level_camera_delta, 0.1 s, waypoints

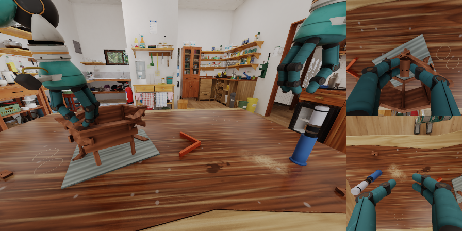R 304 29 279, 0 100 -1, -100 0 -8, 34, tips 0 -26 146, 12 25 147, -12 25 147. L -252 120 295, 2 99 13, -100 2 3, 18, tips 0 19 145, 12 -16 146, -12 -15 147. Base. Head -5 20. Camera 322, 0 34 94, 100 0 0

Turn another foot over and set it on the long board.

R500500499500500500499t500500500i500500500m500500500 L500508496500499501484t500496499i500502500m500503499 B500500500
